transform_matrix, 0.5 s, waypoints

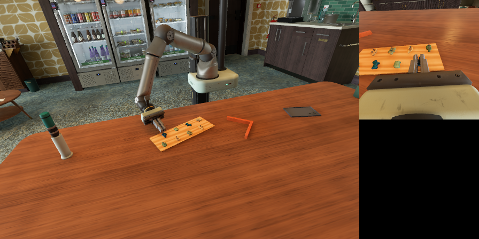R 506 -404 39, 88 33 -34, 35 -94 0, 6. Base. Camera 1220 -443 522, -84 15 -53, 22 97 -8
matrix: 0.320 0.355 0.879 0.506 0.118 -0.935 0.334 -0.404 0.940 -0.003 -0.341 0.039; gripper: 0.006
base: 0.000 0.000 0.000

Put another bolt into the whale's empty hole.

matrix: 0.325 0.353 0.878 0.508 0.124 -0.936 0.330 -0.404 0.938 0.002 -0.348 0.034; gripper: 0.003
